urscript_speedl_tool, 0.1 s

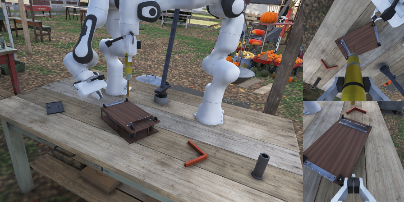R -248 495 1042, 68 65 -35, -41 -6 -91, 2. L -88 250 976, 2 100 0, -25 1 97, 34. Camera 648, 3 43 90, 100 -8 0

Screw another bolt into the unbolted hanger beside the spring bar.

speedl(in_tool([0.118, -0.017, 0.129, 0.06, 0.91, 0.18]), a=5) # right
rq_move(255) # right
speedl(in_tool([0.019, 0.013, 0.005, 0.00, 0.00, 0.00]), a=5) # left
rq_move(255) # left
